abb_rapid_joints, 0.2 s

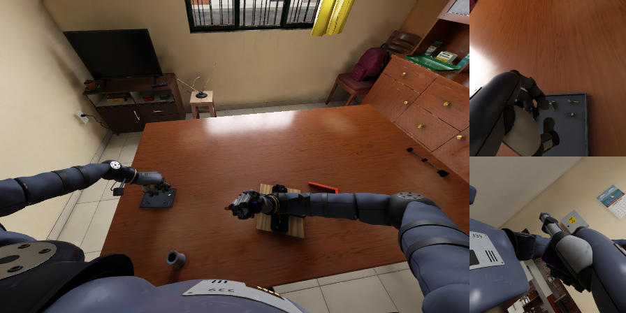R joints 60 29 -111 96 21 77 104, 246 14 296, -90 34 27, 43 66 62, 0, tips 64 97 78, 22 38 83, 5 36 77, -11 34 72, -28 41 72. L joints 38 77 -76 88 129 -41 -72, 395 396 38, -16 -10 -98, -59 80 1, 4, tips 17 -33 107, 18 -61 108, 6 -43 74, -10 -40 66, -21 -39 59. Torso joints 745. Base. Head 9 50. Camera 126 12 692, 63 10 -77, 16 -99 0
T_ROB_R: MoveAbsJ [59.9,29.3,-111.4,96.4,21.2,76.9,103.6], vmax, fine, tool0;
T_ROB_R: g_MoveTo 0.0;
T_ROB_R: Set_thumb [63.8,97.4,78.0];
T_ROB_R: Set_index [21.6,38.3,82.6];
T_ROB_R: Set_middle [5.0,35.7,76.9];
T_ROB_R: Set_ring [-11.0,34.5,72.3];
T_ROB_R: Set_little [-27.8,41.1,72.4];
T_ROB_L: MoveAbsJ [38.5,77.2,-76.2,87.7,128.7,-41.1,-72.3], vmax, fine, tool0;
T_ROB_L: g_MoveTo 3.9;
T_ROB_L: Set_thumb [17.2,-33.2,106.7];
T_ROB_L: Set_index [18.2,-61.0,107.6];
T_ROB_L: Set_middle [6.2,-43.2,74.2];
T_ROB_L: Set_ring [-9.8,-40.3,66.0];
T_ROB_L: Set_little [-21.0,-39.0,59.4];
Set_torso [745.4];
Set_base [0.0,0.0,0.0];
Set_head [9.3,50.0];

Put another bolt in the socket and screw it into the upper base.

T_ROB_R: MoveAbsJ [60.0,29.4,-111.3,96.6,21.1,76.9,103.5], vmax, fine, tool0;
T_ROB_R: Set_thumb [64.4,95.4,79.4];
T_ROB_R: Set_index [22.0,38.4,76.5];
T_ROB_R: Set_middle [4.9,37.8,71.0];
T_ROB_R: Set_ring [-11.6,36.0,68.0];
T_ROB_R: Set_little [-27.9,41.7,71.2];
T_ROB_L: MoveAbsJ [37.0,77.4,-76.6,89.0,129.0,-37.5,-71.1], vmax, fine, tool0;
T_ROB_L: g_MoveTo 3.4;
T_ROB_L: Set_thumb [17.3,-33.3,106.1];
T_ROB_L: Set_index [18.2,-60.4,107.9];
T_ROB_L: Set_middle [6.1,-43.2,73.8];
T_ROB_L: Set_ring [-9.8,-40.4,65.7];
T_ROB_L: Set_little [-20.9,-39.1,59.1];
Set_base [0.1,0.0,0.0];
Set_head [9.2,50.0];
